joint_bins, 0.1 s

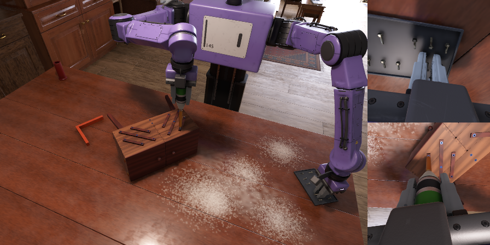R joints 93 26 100 95 -42 -126 99, 484 -49 299, 0 0 -100, 26 -97 0, 37. L joints 114 25 -19 83 22 -34 88, 456 509 15, -2 3 -100, 85 52 0, 10. Torso joints 766. Base. Camera 1066 182 785, -68 -25 -69, -38 93 3

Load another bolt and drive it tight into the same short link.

127 128 128 128 127 129 128 73 128 128 128 128 128 128 128 28 128 128 128 128
